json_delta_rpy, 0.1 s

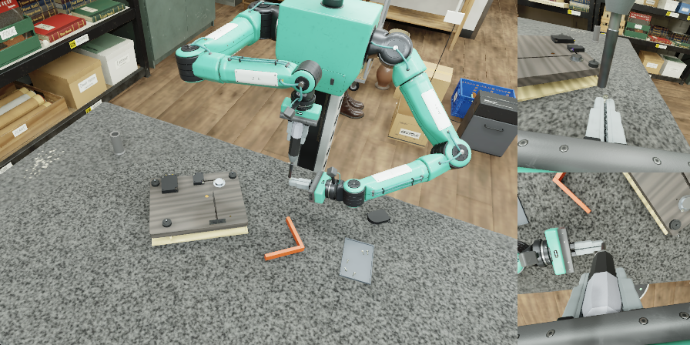R 488 59 1056, 1 0 -100, 9 -100 0, 32. L 484 73 863, -1 -98 -21, -100 0 0, 2. Base. Camera 1359 272 1751, -67 -25 -69, -40 91 6

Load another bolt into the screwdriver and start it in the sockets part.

{"right": {"grip": 0.20}, "left": {"position": {"x": 0.4, "y": -0.4, "z": 0.0}, "grip": 0.00}}
